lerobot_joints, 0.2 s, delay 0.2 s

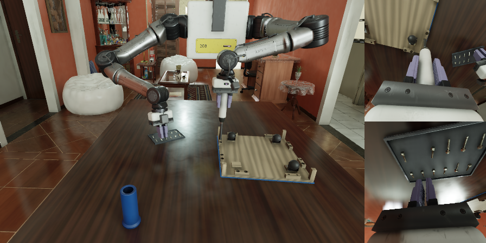R joints 44 55 -79 113 -131 64 -148, 425 -252 36, 19 11 -97, -50 86 0, 8. L joints 89 16 -108 107 82 -73 -88, 435 -1 184, 3 -1 -100, 0 -100 1, 30. Torso joints 373. Base. Camera 1295 -159 466, -92 -1 -39, -1 100 1
{"right_j1.pos": 43.9, "right_j2.pos": 55.4, "right_j3.pos": -78.6, "right_j4.pos": 112.8, "right_j5.pos": -131.5, "right_j6.pos": 64.3, "right_j7.pos": -148.4, "right_grip.pos": 9, "left_j1.pos": 89.2, "left_j2.pos": 16.1, "left_j3.pos": -108.1, "left_j4.pos": 106.7, "left_j5.pos": 81.9, "left_j6.pos": -72.8, "left_j7.pos": -87.9, "left_grip.pos": 32, "t1.pos": 373.5, "forward.pos": 0.0, "left.pos": 0.0, "turn_left.pos": 0.0}

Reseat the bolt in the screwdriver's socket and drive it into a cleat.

{"right_j1.pos": 43.9, "right_j2.pos": 55.5, "right_j3.pos": -78.6, "right_j4.pos": 112.9, "right_j5.pos": -131.5, "right_j6.pos": 64.3, "right_j7.pos": -148.4, "right_grip.pos": 10, "left_j1.pos": 88.8, "left_j2.pos": 16.2, "left_j3.pos": -108.2, "left_j4.pos": 106.7, "left_j5.pos": 81.7, "left_j6.pos": -72.4, "left_j7.pos": -87.9, "left_grip.pos": 1, "t1.pos": 373.2, "forward.pos": 0.0, "left.pos": -0.1, "turn_left.pos": 0.0}
